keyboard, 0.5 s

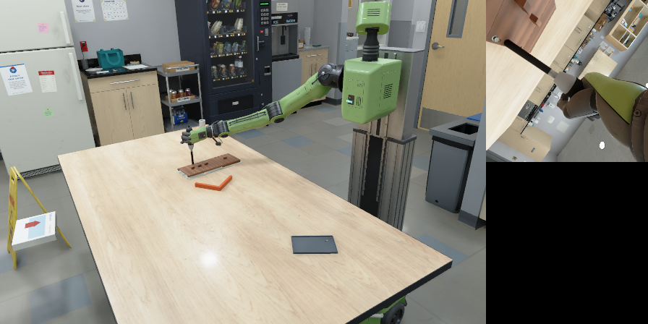R -344 617 1781, -92 4 39, -39 3 -92, 0, tips 35 64 102, 20 38 67, 6 37 66, -10 35 60. Base. Camera 778, -2 40 92, 100 4 0

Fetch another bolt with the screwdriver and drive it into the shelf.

> d3 r5 s16 i6 q1 middle -1 1 0
